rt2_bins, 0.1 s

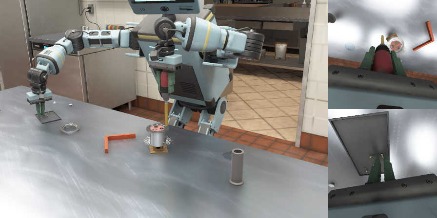R 542 -518 27, -3 -18 -98, 98 -21 0, 9. L 523 285 283, 0 -1 -100, 1 -100 1, 36. Base. Camera 1439 1007 630, -73 -59 -34, -62 79 -3

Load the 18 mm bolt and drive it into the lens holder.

0 128 129 127 119 130 131 233 128 128 128 128 128 128 196 128 128 128
